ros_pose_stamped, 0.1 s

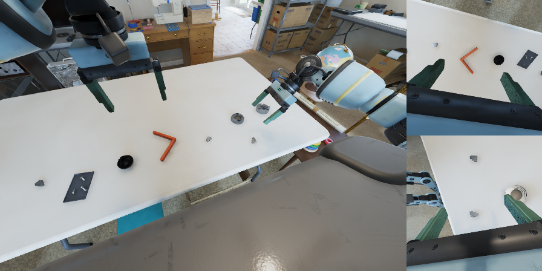R 490 -404 170, 5 58 -81, 98 -20 -7, 110. L 464 32 371, 0 0 -100, 0 100 0, 110. Base. Head -20 53. Camera 170 -25 574, 56 -21 -80, -34 -94 0
right_pose: {position: {x: 0.4898, y: -0.4043, z: 0.1698}, orientation: {x: -0.744, y: -0.595, z: -0.212, w: 0.219}}
right_gripper: {position: 0.1100}
left_pose: {position: {x: 0.4638, y: 0.0317, z: 0.3712}, orientation: {x: 0.000, y: -1.000, z: 0.001, w: 0.001}}
left_gripper: {position: 0.1100}
base: {forward: 0.0000, left: 0.0000, turn_left: 0.000}
head: {pan: -0.349, tilt: 0.926}

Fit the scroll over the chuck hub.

right_pose: {position: {x: 0.5101, y: -0.3880, z: 0.1437}, orientation: {x: -0.778, y: -0.560, z: -0.173, w: 0.226}}
left_pose: {position: {x: 0.4633, y: 0.0316, z: 0.3716}, orientation: {x: -0.001, y: -1.000, z: 0.001, w: 0.001}}
